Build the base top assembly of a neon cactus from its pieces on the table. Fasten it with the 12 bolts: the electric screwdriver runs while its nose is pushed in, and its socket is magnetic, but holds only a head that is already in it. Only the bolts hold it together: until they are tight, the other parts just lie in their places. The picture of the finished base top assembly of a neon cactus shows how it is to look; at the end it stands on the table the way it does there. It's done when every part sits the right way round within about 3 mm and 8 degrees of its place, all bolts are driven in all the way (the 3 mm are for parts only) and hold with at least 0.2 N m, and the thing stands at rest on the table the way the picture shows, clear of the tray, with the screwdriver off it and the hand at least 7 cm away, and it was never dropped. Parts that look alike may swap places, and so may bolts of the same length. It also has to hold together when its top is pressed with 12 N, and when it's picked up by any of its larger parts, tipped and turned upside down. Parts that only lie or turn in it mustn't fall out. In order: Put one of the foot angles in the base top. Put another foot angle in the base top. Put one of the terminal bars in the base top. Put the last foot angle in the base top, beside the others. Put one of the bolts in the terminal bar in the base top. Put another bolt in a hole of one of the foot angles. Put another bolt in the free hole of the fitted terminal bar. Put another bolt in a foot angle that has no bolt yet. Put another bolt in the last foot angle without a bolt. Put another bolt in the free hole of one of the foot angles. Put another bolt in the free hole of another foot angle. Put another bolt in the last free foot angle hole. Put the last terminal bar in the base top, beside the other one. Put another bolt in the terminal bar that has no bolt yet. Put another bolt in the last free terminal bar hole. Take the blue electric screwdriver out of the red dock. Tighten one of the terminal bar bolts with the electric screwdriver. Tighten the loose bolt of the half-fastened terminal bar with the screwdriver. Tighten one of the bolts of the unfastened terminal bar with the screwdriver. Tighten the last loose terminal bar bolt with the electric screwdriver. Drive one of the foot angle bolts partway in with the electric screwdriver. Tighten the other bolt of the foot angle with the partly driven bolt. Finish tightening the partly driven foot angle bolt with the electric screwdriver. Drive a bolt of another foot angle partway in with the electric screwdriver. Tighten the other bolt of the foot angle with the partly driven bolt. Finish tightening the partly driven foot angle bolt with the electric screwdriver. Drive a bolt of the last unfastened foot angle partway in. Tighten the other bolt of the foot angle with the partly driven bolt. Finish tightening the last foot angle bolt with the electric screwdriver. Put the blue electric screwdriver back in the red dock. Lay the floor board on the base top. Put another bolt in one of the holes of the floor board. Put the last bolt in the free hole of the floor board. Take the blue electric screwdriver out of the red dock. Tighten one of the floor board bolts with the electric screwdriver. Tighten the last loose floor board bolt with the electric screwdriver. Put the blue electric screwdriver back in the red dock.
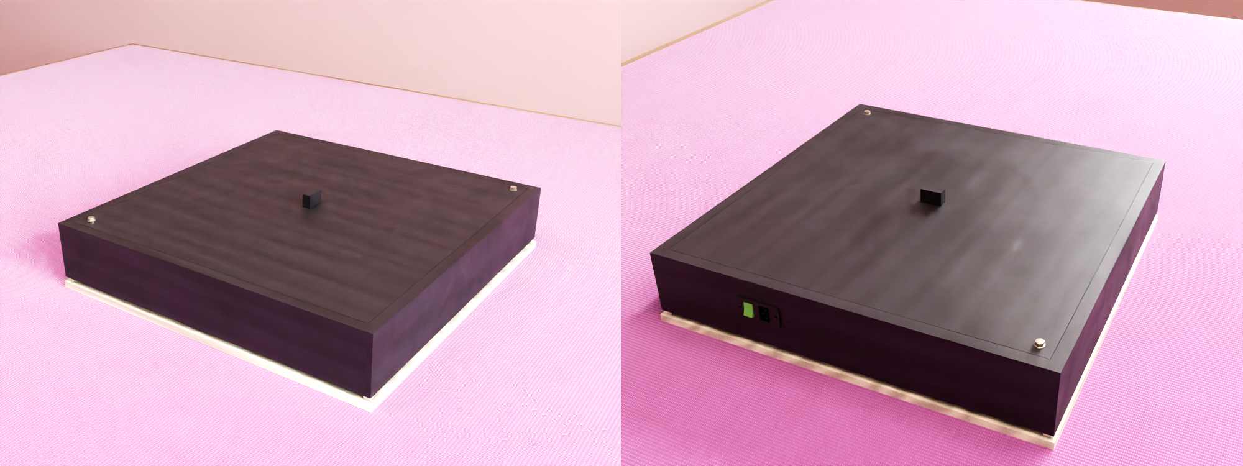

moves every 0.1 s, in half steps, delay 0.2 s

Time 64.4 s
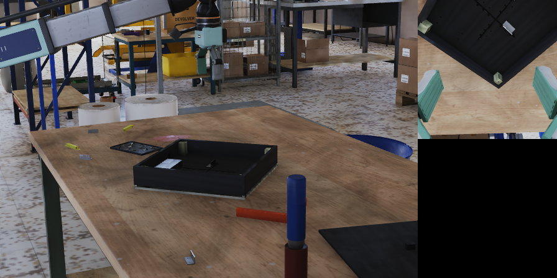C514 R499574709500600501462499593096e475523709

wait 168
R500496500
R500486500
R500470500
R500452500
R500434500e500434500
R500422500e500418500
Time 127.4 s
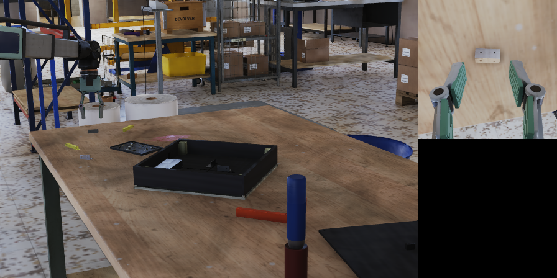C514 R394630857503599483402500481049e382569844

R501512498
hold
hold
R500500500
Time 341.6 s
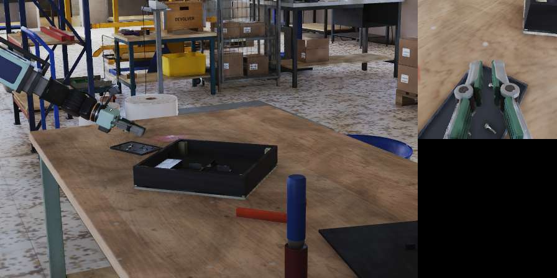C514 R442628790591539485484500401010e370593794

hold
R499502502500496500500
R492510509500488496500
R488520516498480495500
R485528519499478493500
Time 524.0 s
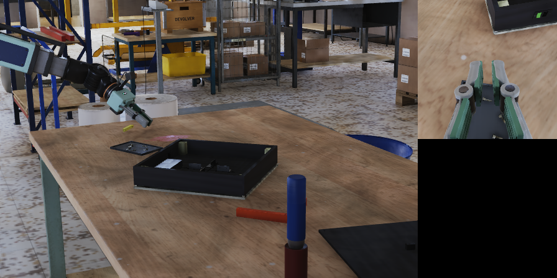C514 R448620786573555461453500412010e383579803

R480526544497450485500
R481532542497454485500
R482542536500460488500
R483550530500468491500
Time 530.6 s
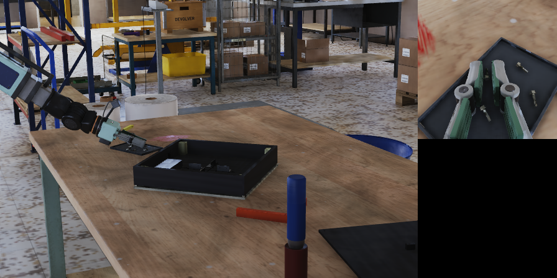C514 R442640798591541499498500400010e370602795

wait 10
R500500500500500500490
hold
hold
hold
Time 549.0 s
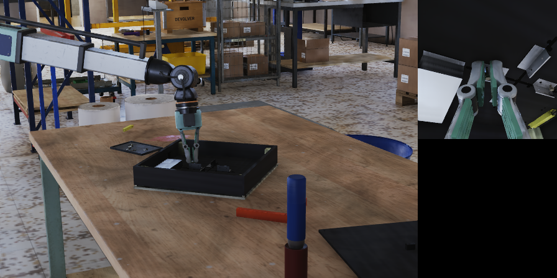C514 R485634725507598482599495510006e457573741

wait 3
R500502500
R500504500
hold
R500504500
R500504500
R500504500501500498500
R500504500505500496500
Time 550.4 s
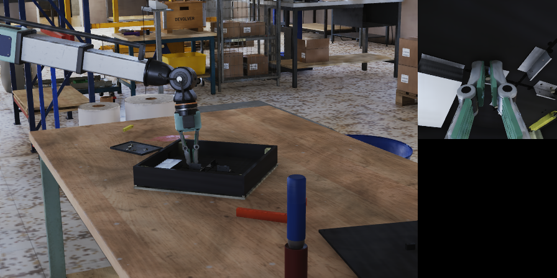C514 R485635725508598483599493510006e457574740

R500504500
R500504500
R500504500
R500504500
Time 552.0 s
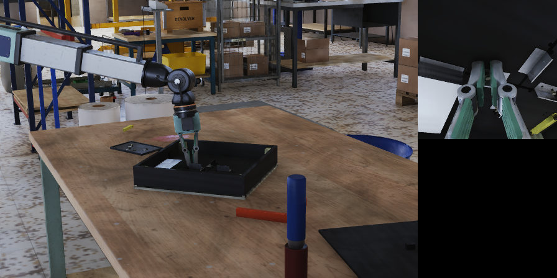C514 R485636725510599486599491509006e455575739

hold
hold
hold
hold
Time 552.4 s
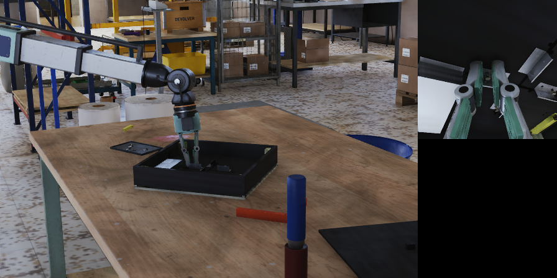C514 R485636725510599486599491509010e455575739

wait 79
R500496500
R500492500
R500484500
R500478500
R500468500
R502454501
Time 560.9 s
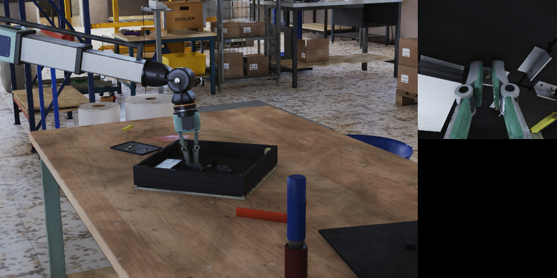C514 R485635725510599486599491509010e455574739

R502430501
R503412502
R502412501
R500428500
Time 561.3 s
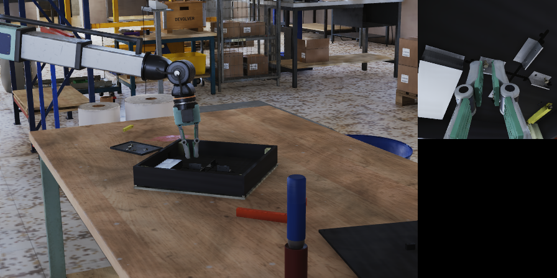C514 R485628725510599486599491509010e455568739

R500454500
hold
hold
hold
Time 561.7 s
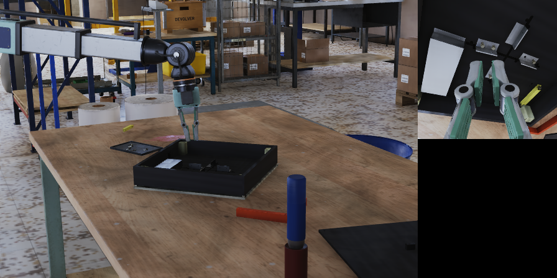C514 R485617725510599486599491509010e455558739

hold
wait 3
B500504500
B500513500
B500524500
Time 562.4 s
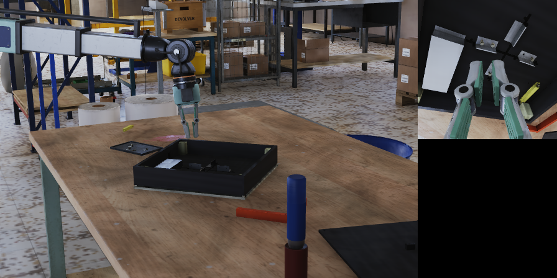C514 R485615725510599486599491509010e455557739

B500535500
B500544500
B500552500
B500559500
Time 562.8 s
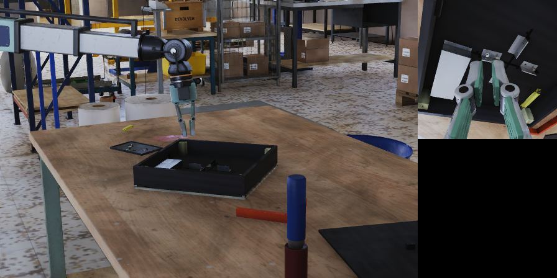C514 R482615733510599486599491509010e452557747

B501564500
B501568500
B500570500
B500571500
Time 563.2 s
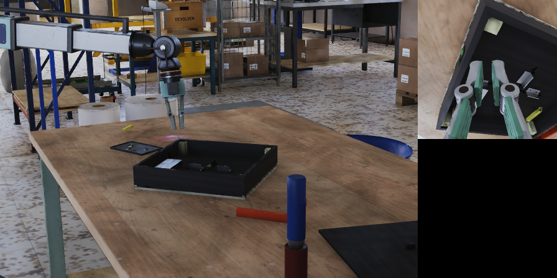C514 R473615755510599486599491509010e443557769

B500570500
B500567500
R498500499 B500563500
B500557500
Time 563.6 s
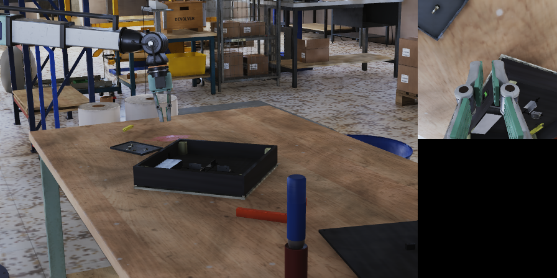C514 R463615779510599486599491510010e432557796

B501551500
B501542500
B500533500
B499523500
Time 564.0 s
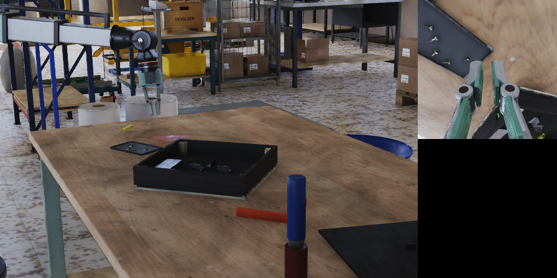C514 R454615803510598486599491510010e423557819

B500513500
hold
hold
hold
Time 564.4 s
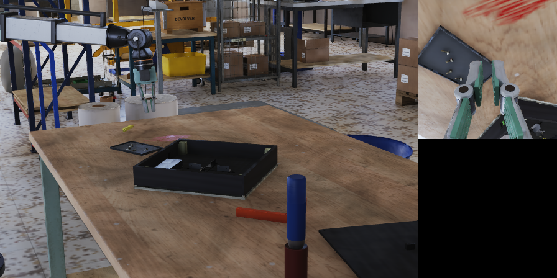C514 R448615815510598486599491510010e419557829

hold
hold
hold
hold
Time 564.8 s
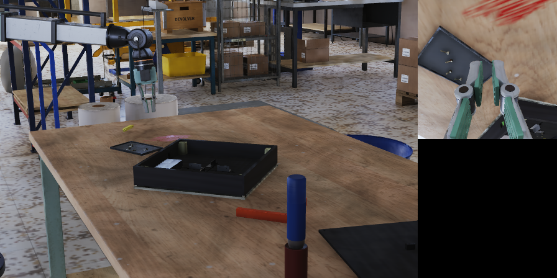C514 R449615815510599486599491509010e419557828

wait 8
R500498500
R500492500
R500486500
R500484500503496499500
R501486498506490501500
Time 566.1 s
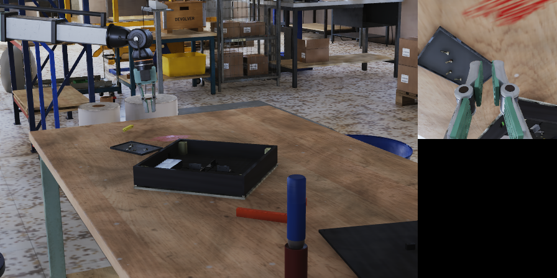C514 R449615815510599486599491509010e419557829

R501490494511484501500
R502494492516478504500
R503498490518470505500
R501498489519462506500
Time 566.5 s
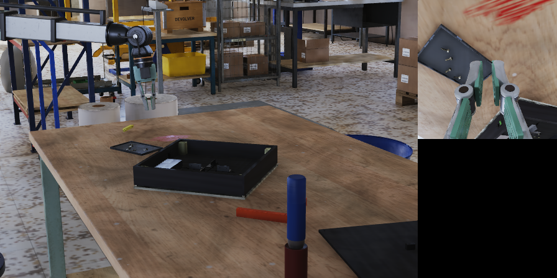C514 R449613815510599488599491512010e419555827

R501500487519456506500
R502500485518452508500
R502502485514450508500
R503502483509450508500
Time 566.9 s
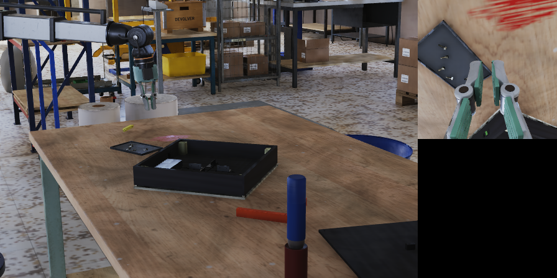C514 R449613813508600500595492530010e421554820

R500504484504450505500
R500504484502450504500
R500506484499448502500
R501506482497448501500
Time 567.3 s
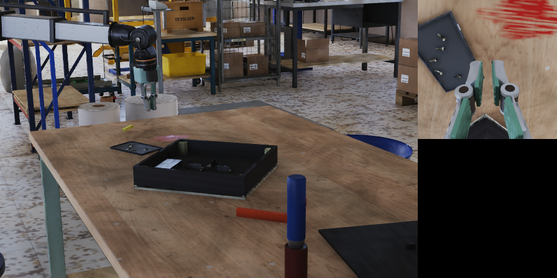C514 R449613810504600508584493553010e424554814

R503508483497448498500
R504508481495450497500
R504508481496450495500
R501508482496450495500
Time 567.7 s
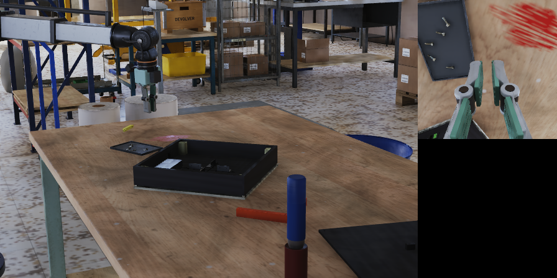C514 R449614808501600508567493574010e425555812

R501510482496450495500
R501510482495448497500
R501512482496448500500
R501512482498448503500
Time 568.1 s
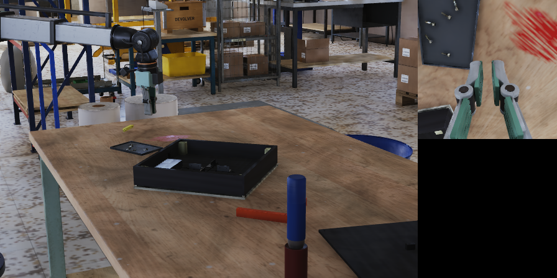C514 R450615805502600506545494589010e426556810

R498512483499450506500
R498512483501450510500
R498512483499452513500
R500514484499452518500
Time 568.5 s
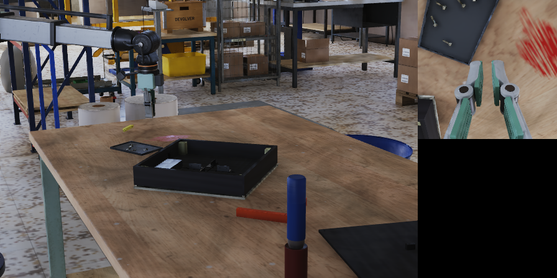C514 R450617802500600505519496598010e427558808

R500514484496454523500
R500514484496456528500
R500514484494460531500
R498512483491462532500
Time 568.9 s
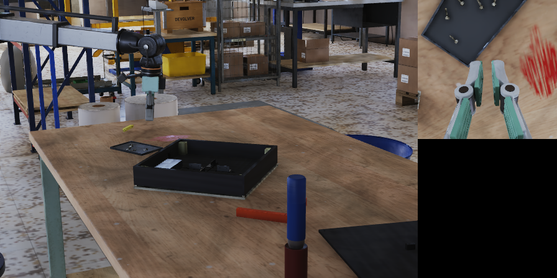C514 R450619800491600503493496600010e432560807

R497512485490464534500
R496510486487464534500
R496510486486466538500
R498510487483468539500
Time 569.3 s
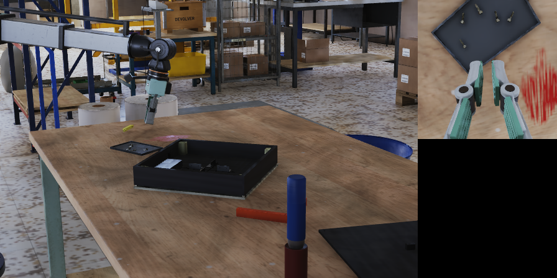C514 R450621797475597496473497596010e440563808

R498512487481470538500
R498512487479470537500
R498512487478470536500
R498512487477472537500
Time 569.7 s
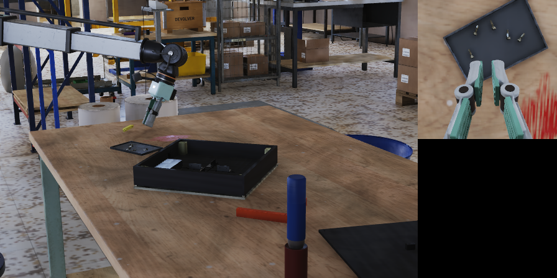C514 R449622795461591484459498591010e449569813

R498514487475474536500
R500516488472474537500
R499516490470474536500
R500516488470476536500
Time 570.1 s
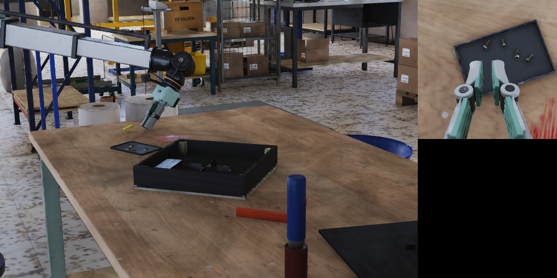C514 R449625793447577465444499583010e455577819

R499520490470476533500
R500520491468476532500
R499524490470478529500
R499526493474482526500
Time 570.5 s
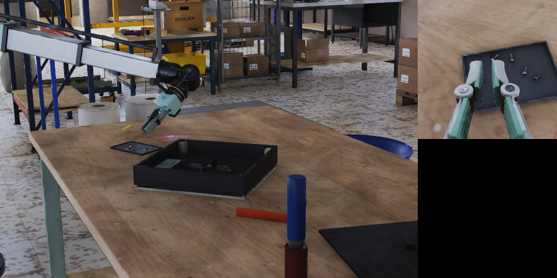C514 R449627791440562449435499576010e459588827

R498528495479486520500
R499530497485490514500
R499528497491494508500
R499524497
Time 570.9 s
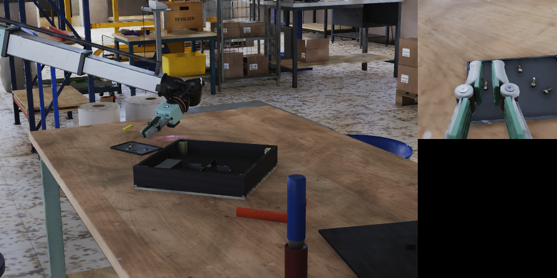C514 R449631790438544434427499568010e460601833

R500518500497498501500
R500512500
hold
hold
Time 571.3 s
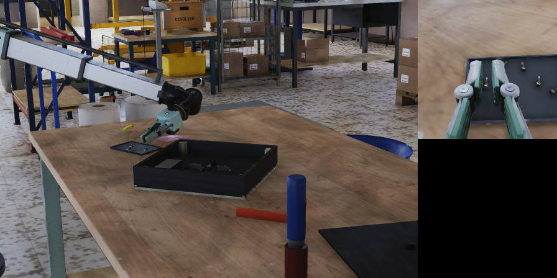C514 R448635790439537430425499566010e459607834

hold
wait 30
R500502500
R501506498
R501512498
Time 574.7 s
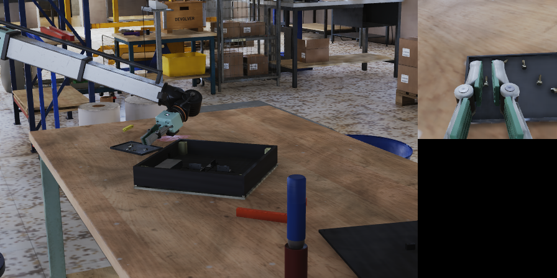C514 R448636790439537430424500565010e459608834

R502514497
R503516499
R503516499
R503516499
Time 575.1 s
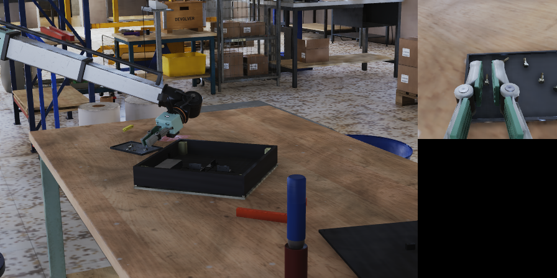C514 R449637789439537430424500565010e459609834

R501512498
hold
R500504500
R500504500
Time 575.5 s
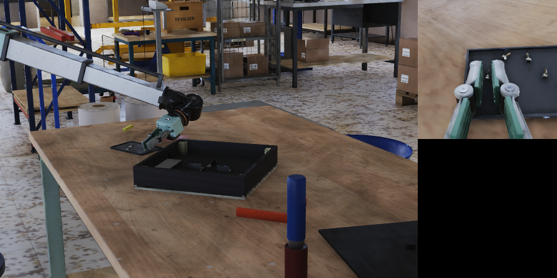C514 R449640789439537430424500565010e460611834

hold
R500504500
hold
R500504500
R500500500
hold
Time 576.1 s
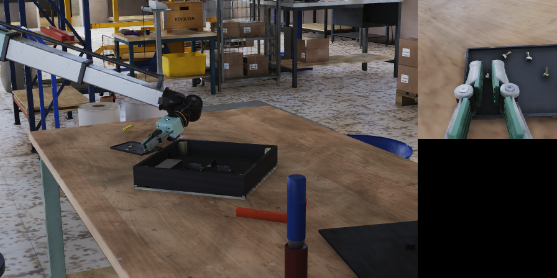C514 R449640789439537430424500565010e460612834

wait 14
R500500500500500500495
R500500500500500500495
R500500500500500500495
R500500500500500500490
hold
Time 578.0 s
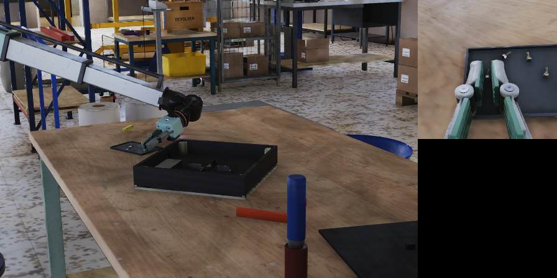C514 R449640789439537430424500565007e460612834

hold
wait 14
R500496500
R500492500
R501484498
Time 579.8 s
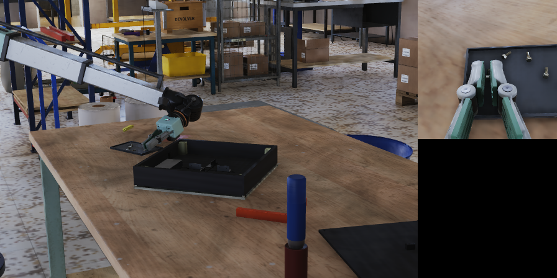C514 R449640789439537430424500565006e460612834

R501478498
R500466500
R498454499
R497430501
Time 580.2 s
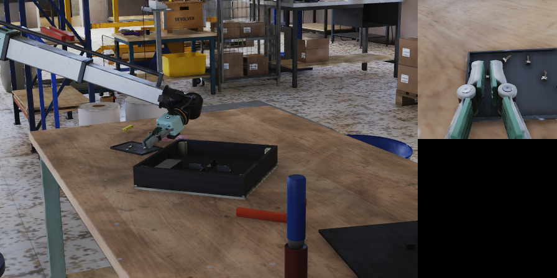C514 R449638789439537430424500565006e460610834

R500412500
R500414500
R500432500
R500458500
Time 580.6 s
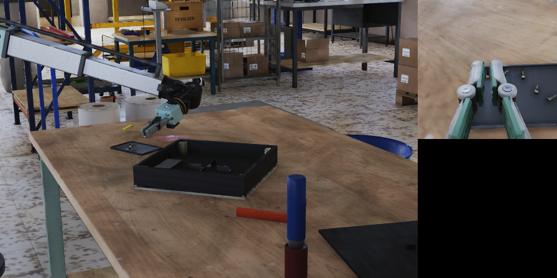C514 R449627789439537430424500565006e459602834

hold
hold
hold
hold
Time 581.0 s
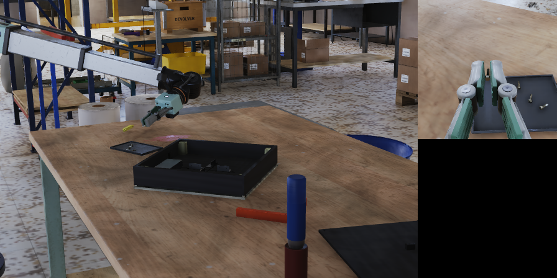C514 R449620789439537430424500565006e459594834

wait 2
B500496500
B500485500
B500471500
B500457500
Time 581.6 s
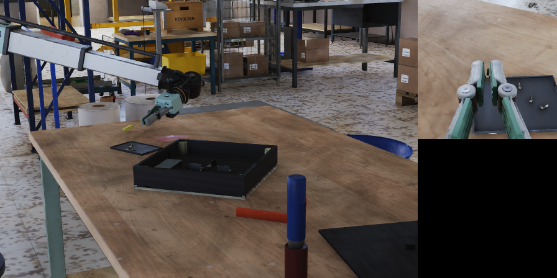C514 R449620789439537430424500565006e459594833

B499446500
B499439500
B500436500
B500438500
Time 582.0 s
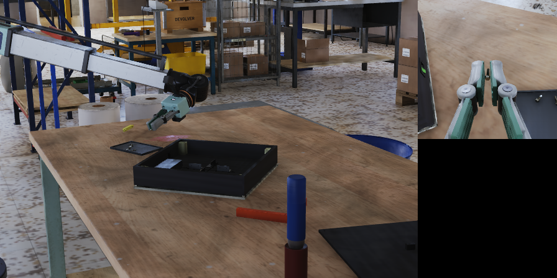C514 R456620771439537430424500565006e465594819

B500444500
R499498502 B500453500
B500465500
B500479500
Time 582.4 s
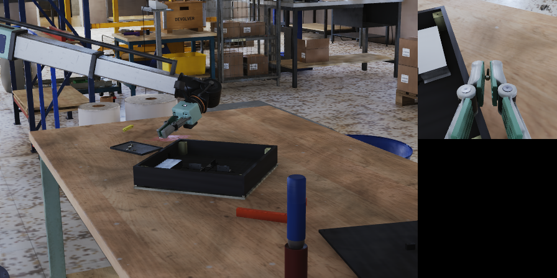C514 R465620750439537430424500565006e475594795

hold
hold
hold
hold
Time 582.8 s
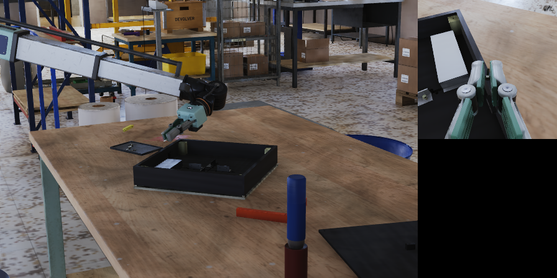C514 R469620741439537430424500565006e479594785

hold
hold
hold
hold
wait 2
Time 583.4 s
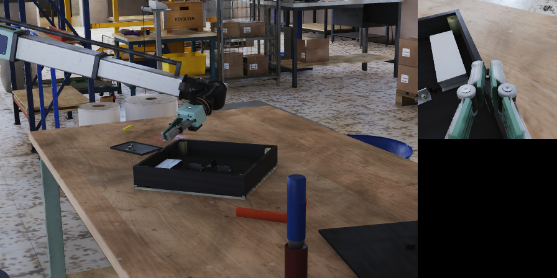C514 R468620741439537430424500565006e479594786

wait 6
R500496500
R500490500
R500486500501502498500
R500486500505504496500
R503488499509506492500
R505490498515510486500
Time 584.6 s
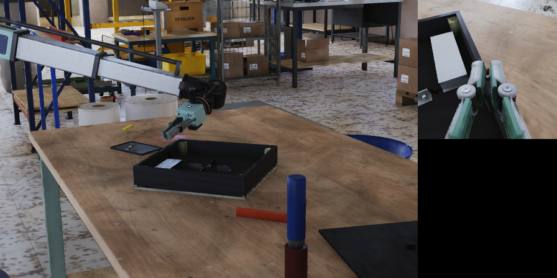C514 R468619741439537430424500565006e479593786

R508492498520514481500
R511494497525518475500
R512496495528520470500
R515496494529522468500
